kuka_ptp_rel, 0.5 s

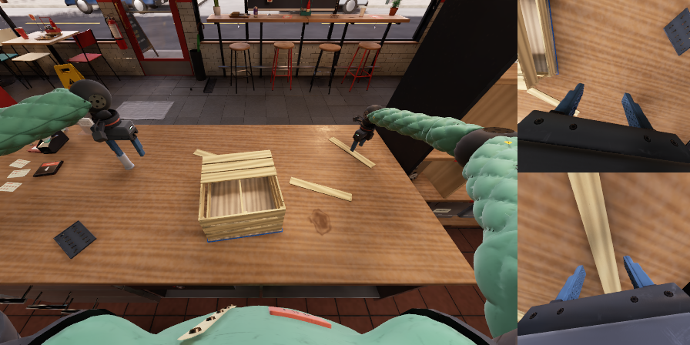R joints 77 42 -100 48 -85 69 -28, 962 -565 816, 0 0 -100, 57 -82 0, 70. L joints 62 75 -62 117 84 -93 40, 643 466 1061, -1 0 -100, -1 100 0, 70. Torso joints 761. Base. Head 0 48. Camera 143 1 1518, 66 0 -75, 0 -100 0

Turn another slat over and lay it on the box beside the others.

R: PTP_REL {A1 -1.16, A2 -1.04, A3 0.21, A4 -1.99, A5 0.23, A6 -0.71, A7 -0.95}
R: GRIP(56.5)
L: PTP_REL {A1 -0.04, A2 -0.10, A3 0.11, A4 -0.05, A5 0.43, A6 0.19, A7 -0.46}
